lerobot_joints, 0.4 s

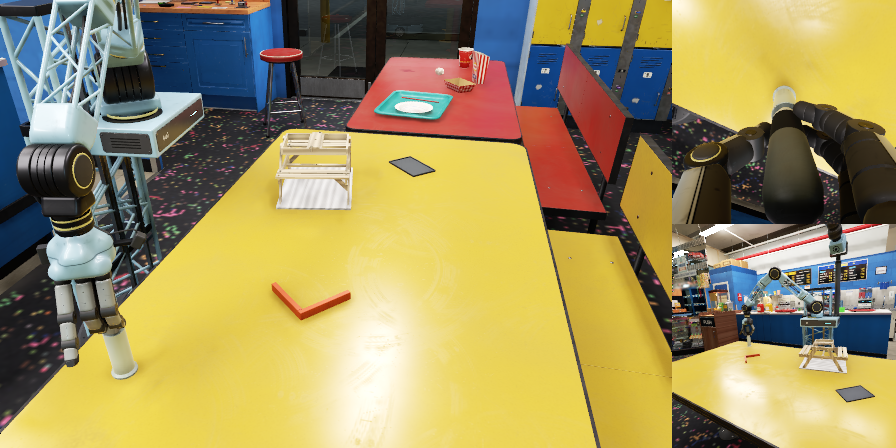R joints 56 44 -20 96 22 42 -18, 306 -666 138, 2 -1 -100, 36 -93 2, 23, tips 0 -22 175, 30 18 177, 0 25 177, -30 105 172. Torso joints 511. Base. Camera 825 -1326 729, -12 86 -49, 99 14 -1
{"j1.pos": 56.0, "j2.pos": 44.0, "j3.pos": -19.9, "j4.pos": 96.2, "j5.pos": 21.7, "j6.pos": 42.5, "j7.pos": -17.6, "grip.pos": 15, "thumb_x.pos": 0.0, "thumb_y.pos": -22.1, "thumb_z.pos": 175.0, "index_x.pos": 30.3, "index_y.pos": 18.4, "index_z.pos": 177.1, "middle_x.pos": 0.0, "middle_y.pos": 24.7, "middle_z.pos": 177.4, "ring_x.pos": -30.3, "ring_y.pos": 105.5, "ring_z.pos": 171.9, "t1.pos": 511.3, "forward.pos": 0.0, "left.pos": 0.0, "turn_left.pos": 0.0}

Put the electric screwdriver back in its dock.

{"j1.pos": 56.0, "j2.pos": 43.8, "j3.pos": -20.0, "j4.pos": 96.3, "j5.pos": 21.6, "j6.pos": 42.6, "j7.pos": -17.6, "grip.pos": 6, "thumb_x.pos": 0.0, "thumb_y.pos": 0.2, "thumb_z.pos": 165.8, "index_x.pos": 30.3, "index_y.pos": 0.4, "index_z.pos": 170.0, "middle_x.pos": 0.0, "middle_y.pos": 4.0, "middle_z.pos": 169.9, "ring_x.pos": -30.3, "ring_y.pos": 107.9, "ring_z.pos": 170.2, "t1.pos": 511.3, "forward.pos": 0.0, "left.pos": 0.1, "turn_left.pos": 0.0}
